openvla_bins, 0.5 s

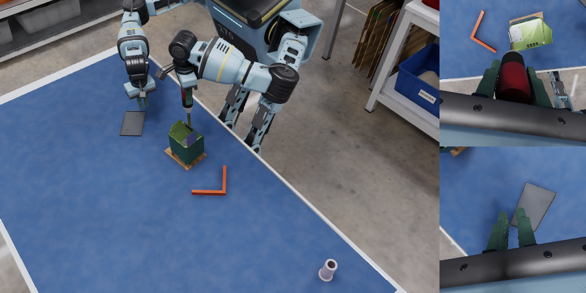R -311 -171 1615, -1 62 78, -86 39 -32, 14. L -110 -168 1338, -1 63 78, -32 -74 59, 37. Base. Camera 1329, 1 -63 -78

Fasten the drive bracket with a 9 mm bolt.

118 130 151 128 82 70 32 128 128 128 128 128 128 64 128 128 128
